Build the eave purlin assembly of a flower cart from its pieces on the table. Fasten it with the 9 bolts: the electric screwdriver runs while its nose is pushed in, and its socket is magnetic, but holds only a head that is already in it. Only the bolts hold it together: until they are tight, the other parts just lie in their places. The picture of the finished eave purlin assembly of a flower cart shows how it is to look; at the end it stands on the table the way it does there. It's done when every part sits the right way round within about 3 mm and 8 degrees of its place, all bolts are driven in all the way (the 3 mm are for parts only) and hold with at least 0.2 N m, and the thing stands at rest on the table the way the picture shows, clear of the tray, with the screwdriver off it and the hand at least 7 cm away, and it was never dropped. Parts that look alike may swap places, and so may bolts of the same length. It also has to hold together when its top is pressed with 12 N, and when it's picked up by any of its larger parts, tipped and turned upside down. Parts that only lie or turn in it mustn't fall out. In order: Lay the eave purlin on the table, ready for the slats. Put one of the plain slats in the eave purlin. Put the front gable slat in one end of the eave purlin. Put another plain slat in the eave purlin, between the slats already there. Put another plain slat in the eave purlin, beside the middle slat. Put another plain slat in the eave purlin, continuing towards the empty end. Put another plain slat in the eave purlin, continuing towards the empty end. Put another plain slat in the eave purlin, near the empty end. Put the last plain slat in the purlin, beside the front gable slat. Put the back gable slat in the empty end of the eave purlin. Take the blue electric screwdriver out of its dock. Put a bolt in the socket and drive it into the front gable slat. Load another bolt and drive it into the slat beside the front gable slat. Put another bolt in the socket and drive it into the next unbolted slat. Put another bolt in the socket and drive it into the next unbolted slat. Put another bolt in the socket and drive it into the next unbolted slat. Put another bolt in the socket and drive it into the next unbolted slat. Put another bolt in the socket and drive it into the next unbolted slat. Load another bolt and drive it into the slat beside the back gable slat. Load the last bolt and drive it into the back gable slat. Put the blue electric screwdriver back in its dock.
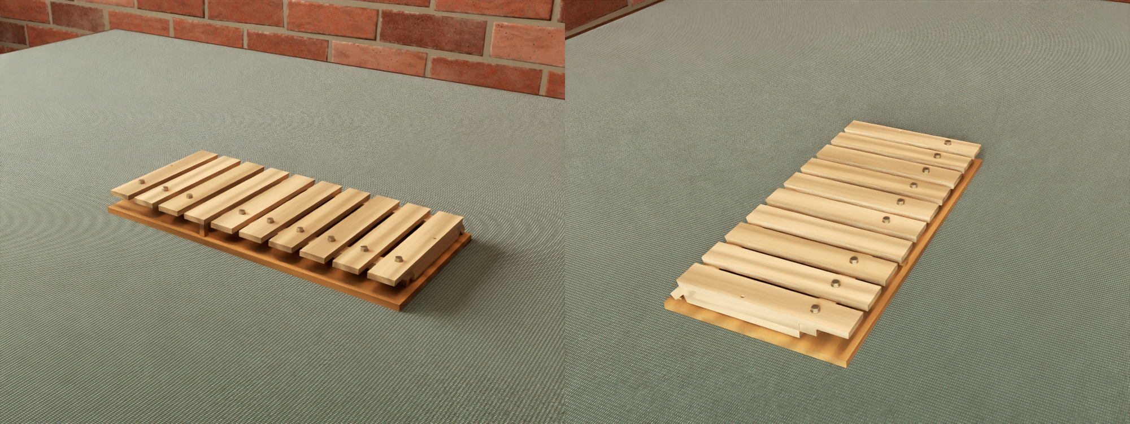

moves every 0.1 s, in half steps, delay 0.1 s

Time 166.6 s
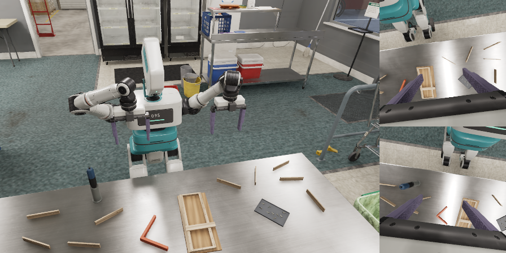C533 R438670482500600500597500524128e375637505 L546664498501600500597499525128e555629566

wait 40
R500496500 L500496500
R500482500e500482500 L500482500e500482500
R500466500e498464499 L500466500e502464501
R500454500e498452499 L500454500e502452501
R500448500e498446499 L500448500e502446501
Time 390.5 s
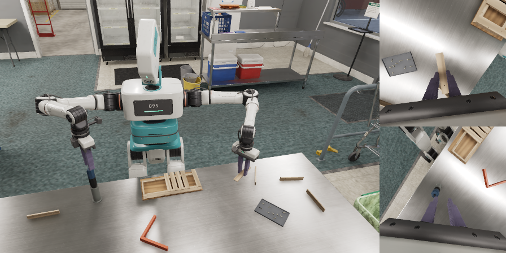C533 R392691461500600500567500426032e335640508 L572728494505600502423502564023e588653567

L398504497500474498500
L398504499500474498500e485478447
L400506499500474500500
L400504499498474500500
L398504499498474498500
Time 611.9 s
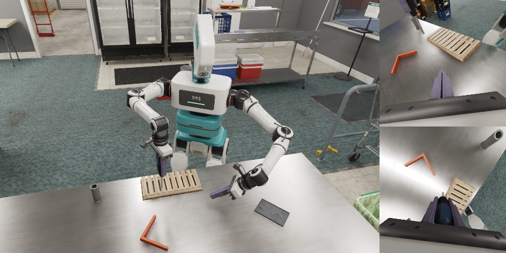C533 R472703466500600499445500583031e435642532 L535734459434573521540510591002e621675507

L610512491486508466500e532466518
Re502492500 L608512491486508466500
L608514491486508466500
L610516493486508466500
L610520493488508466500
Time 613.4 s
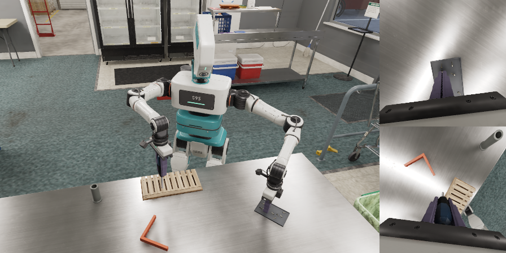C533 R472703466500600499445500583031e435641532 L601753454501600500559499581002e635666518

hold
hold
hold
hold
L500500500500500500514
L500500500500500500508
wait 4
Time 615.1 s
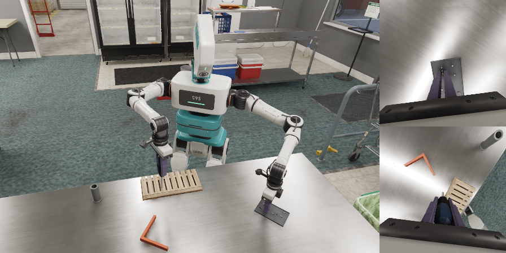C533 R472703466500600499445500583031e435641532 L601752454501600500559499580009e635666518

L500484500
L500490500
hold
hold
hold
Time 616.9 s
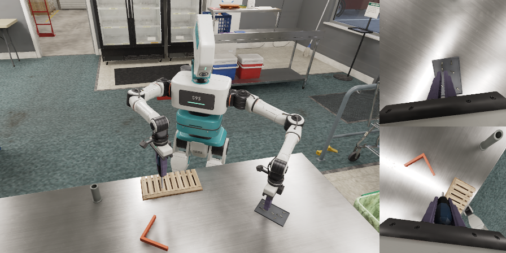C533 R472703466500600499445500583031e435641532 L601746453501600500559499581009e636664519

L500506500
L500514500
L500516500
L500514502
L500510502
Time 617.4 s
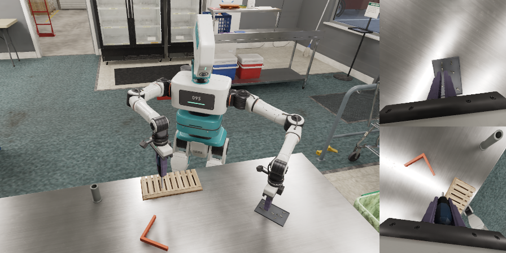C533 R472703466500600499445500583031e435641532 L601747453501600501559499581009e636665519

hold
hold
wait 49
L502502500
L502506498
L502510498
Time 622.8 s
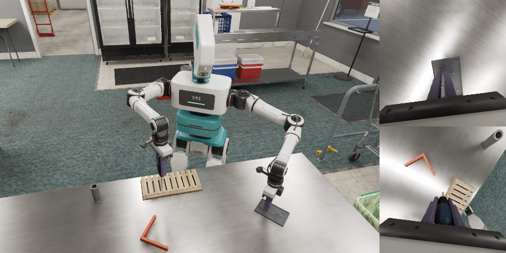C533 R472703466500600499445500583031e435641532 L601749454501600500559499581009e636665519

L502514498
L502514498
L500514498
L500514500
L500510500
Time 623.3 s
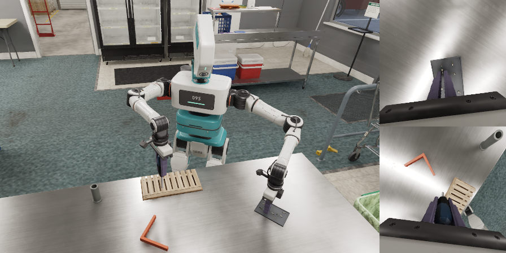C533 R472703466500600499445500583031e435641532 L601753453501600501559499580009e635666518

L500506500
hold
L500506500500500500491
hold
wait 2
L502506502
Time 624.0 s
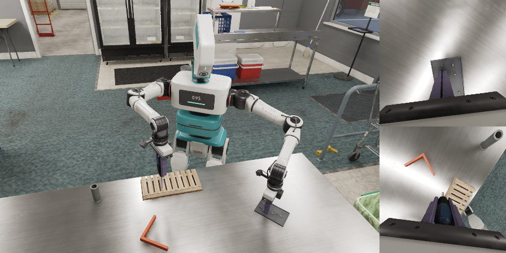C533 R472703466500600499445500583031e435641532 L601753453501600500559499580001e635667518

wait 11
L500504502
R500492498 L500496502
R500488498 L494484501
R500484498 L482470500501498504500
R500486498 L465462504505498511500
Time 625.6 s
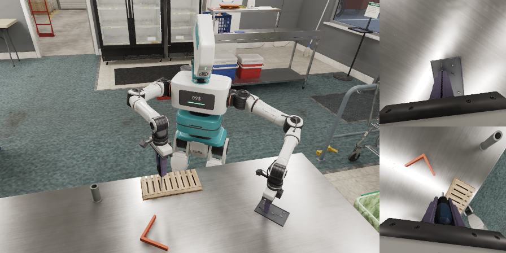C533 R472702466500600500445500583031e435641532 L601752453501600500559499581002e635666518

R500490498 L443460505506496519500
R500496498 L425464507507494523500
R500502500 L408470509511492528500e486496484
R500508500 L398476510512492532500
R500506500 L394480509512492534500
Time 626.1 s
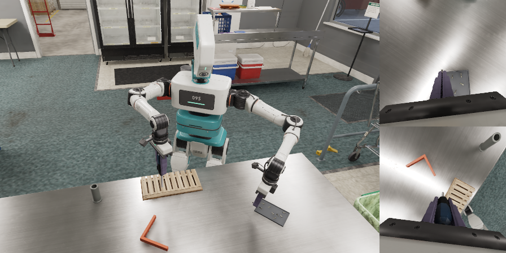C533 R472700465500600499445500583031e436640532 L584742455483598506555504583002e633665516

R500502500 L392484511512492534500
L392488511512492534500
L390492509514492532500
L392492509514494532500
L392492509512494532500
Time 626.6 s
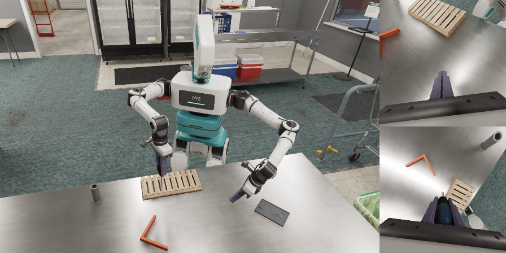C533 R472702465500600499445500583031e436641532 L554738457453587516546509588002e626670510

L392492509514492532500
L394490509514492532500e464528483
L394488509514494532500
L394490509514494532500
L394492509516494532500
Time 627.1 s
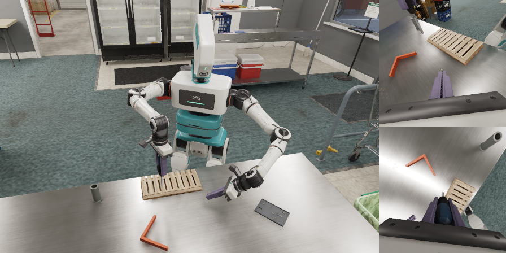C533 R472702465500600499445500583031e436640532 L527736460431569522539509592002e616678505

L398492508516494530500
L398494508514494530500
L400496508514496530500
L400502508516496530500
L402508508516496530500
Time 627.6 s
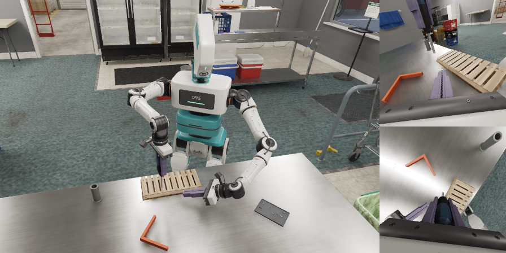C533 R472702465500600499445500583031e436641532 L496734462412539528532505595002e599691503

L410510507515496526500
L425510505512496520500
L441508505508498515500
L459506505505498509500
L477504503
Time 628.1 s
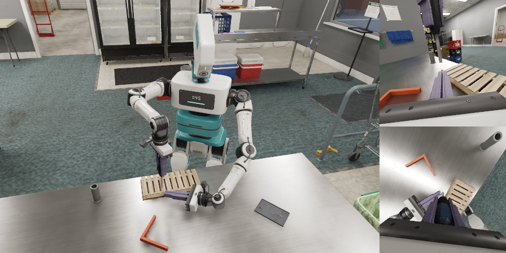C533 R472702465500600499445500583031e436641532 L473736464406515529530499595002e575700504

L490502501
hold
L498500502500500502500
hold
L500500500
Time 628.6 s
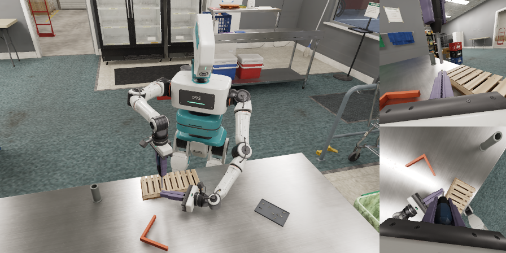C533 R472702465500600499445500583031e436641532 L470737465405513529529499596002e572701505

hold
hold
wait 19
R500500500
R498504500
R494508499
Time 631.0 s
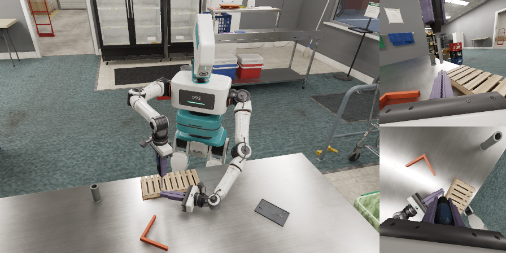C533 R472702465500600499445500583031e436641532 L470737464405513529529499596002e571701505

R492510499
R494512499
R496516500
R498516500
R500510500
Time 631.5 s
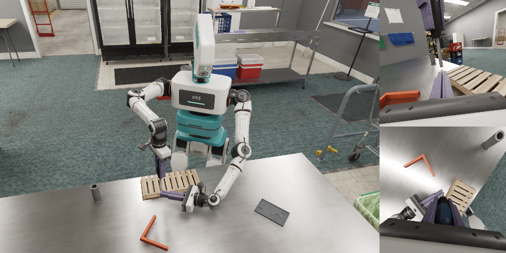C533 R470706465500600499445500583031e435642532 L470737464405513529529499596002e571701505

R500506500
hold
R500502500 L500498500
hold
hold
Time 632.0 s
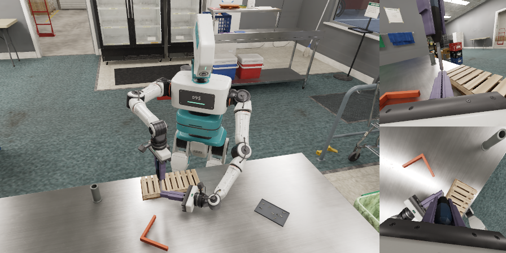C533 R470708465500600500445500583031e435644531 L470737464405513529529499596002e571701505

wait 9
R500504502
R500508502
R500510500
R500510500
R500510502
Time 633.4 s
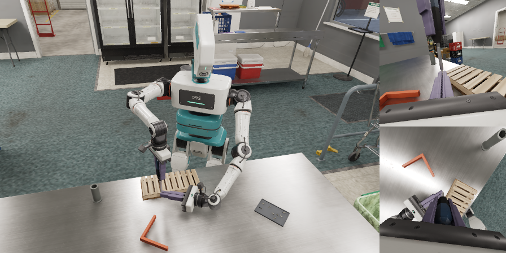C533 R470708465500600499445501583031e434644531 L470737464405513529529499596002e571701505

R500512502
R500512502
R500510500
hold
hold
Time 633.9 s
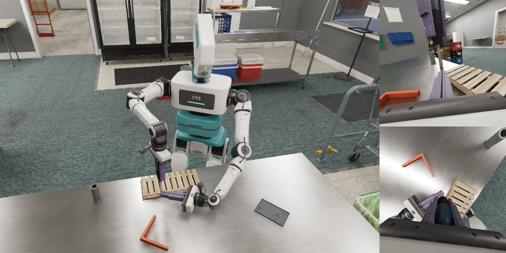C533 R470709465500600499445500583031e434644531 L470738464405513529529499596001e571701505

R500500502
R500494502
hold
hold
hold
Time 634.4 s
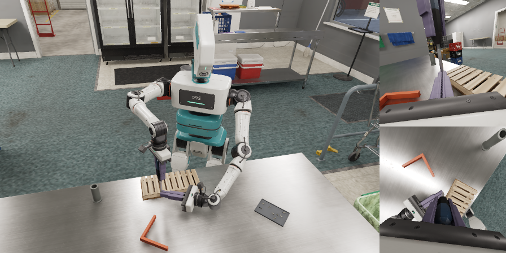C533 R470708465500600499445500583031e434644531 L470737464405513529529499596002e571701505

hold
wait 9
L500498500500500500514
L500498500500500500507
hold
hold
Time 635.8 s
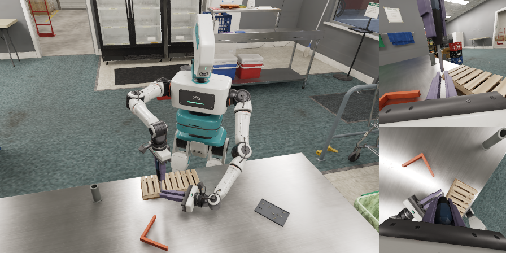C533 R470709465500600499445500583031e434644531 L470737464405513529529499596012e571701505

hold
hold
R500496500
hold
L502504500500500500497
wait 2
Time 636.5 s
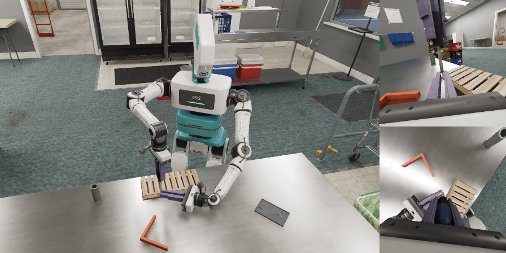C533 R470710465500600499445500583031e434644531 L470737464405513529529499596010e571701505

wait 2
R500490502
R500484502
R500478500 L502504500
R500472500
R502472500 L504510500500500498506
R502482500
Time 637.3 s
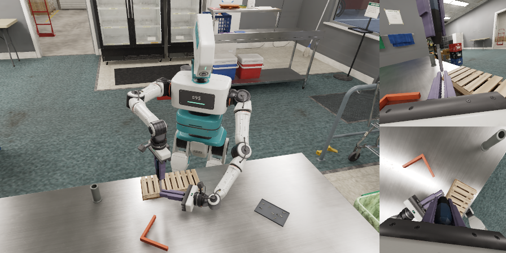C533 R470706465500600500445500584031e435643532 L470737464405513529529499596005e572701505

hold
hold
hold
hold
hold
hold
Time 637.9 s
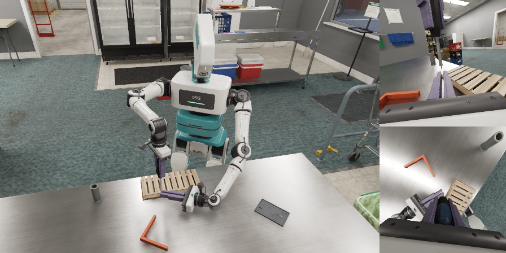C533 R470704465500600499445500583031e435642532 L470737465405513529529499596006e571701505

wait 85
R501496504 L502500500
R509494511 L508500497
R519490523 L519498494
R532488538 L527492493
R546488554 L537488492502498496500
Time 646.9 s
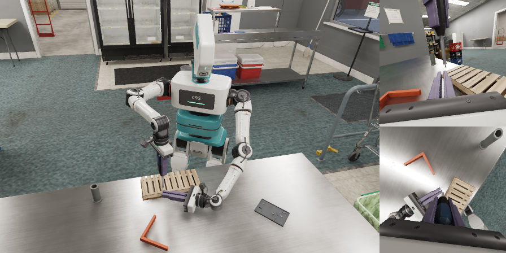C533 R473703469500600499445501583031e434641532 L473737464405513529529499596006e572701505

R558490568 L550482490507496491500
R565496577 L562480491514496484500e582476490
R569504581 L569478492522494472500
R569508581 L579478494528490465500
R569512579 L591486495535486460500
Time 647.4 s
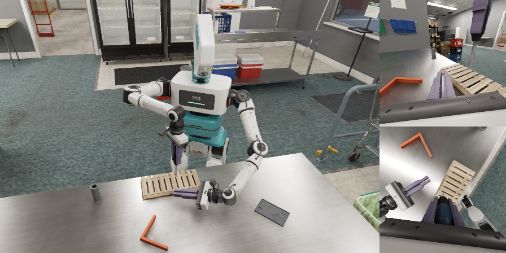C533 R490703488500600499445501583031e430638535 L489731461407525527523482596006e591696503

R569516579 L599494496538484456500
R567522577 L599498494538480456500
R560528570 L600502492536476456500
R549534558 L602506492534474456500
R539534545 L604510493531472458503
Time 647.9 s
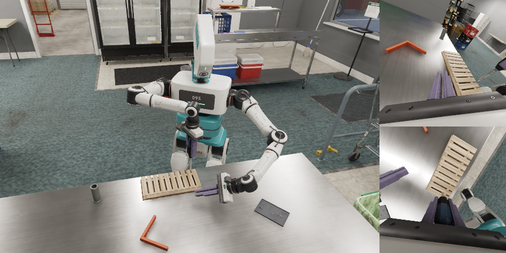C533 R508709509500600499445501583031e435638533 L516730460418553522489448584006e613680504

R525532529 L604512491531468458500
R514528516 L606512493529466457500
R503522506 L606512491525464457500
R500514502 L606512491523462459500
R500508500 L608510493521460460500
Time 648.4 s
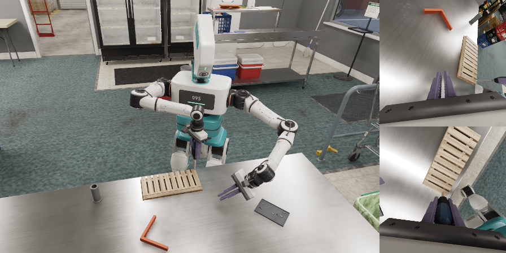C533 R512717514500600500445500583031e439641530 L545733457438577516443442557009e625667509

R500504500 L610508493519458460500e528466522
R500502500 L609508495517456460500
L607510495515454462500
L608514493511452463500
L606518491509452463500
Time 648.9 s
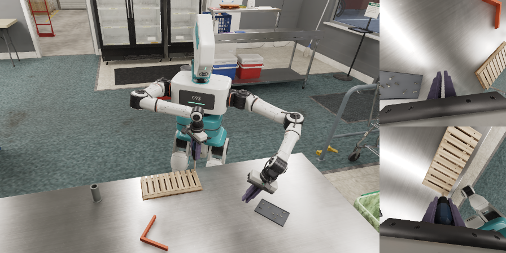C533 R512719514500600500445500583031e439642530 L575736456464593509409463517009e633660515

L604522491504450464500
L600526490500452466500
L590526493500458470500
L573526495499464476500e503494504
L551526496498474482500
